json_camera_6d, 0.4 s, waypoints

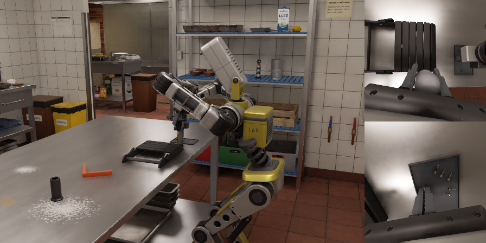R -5 111 2196, 2 97 24, 35 -23 91, 2. L -28 2 1979, -35 82 45, 56 -20 81, 34. Base. Camera 653, -1 -97 -24
{"right": {"position": [-0.005, 0.111, 2.196], "rotation": [-0.936, -0.063, 0.346, 0.351, -0.228, 0.908], "gripper": 0.002}, "left": {"position": [-0.028, 0.002, 1.979], "rotation": [-0.754, -0.531, 0.387, 0.556, -0.201, 0.807], "gripper": 0.034}, "base": [0.000, 0.000, 0.000]}

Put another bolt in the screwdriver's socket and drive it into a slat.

{"right": {"position": [-0.016, 0.083, 2.180], "rotation": [-0.977, -0.087, 0.197, 0.208, -0.139, 0.968], "gripper": 0.000}, "left": {"position": [-0.027, 0.004, 1.980], "rotation": [-0.754, -0.531, 0.387, 0.556, -0.201, 0.807], "gripper": 0.024}, "base": [0.000, 0.000, 0.000]}
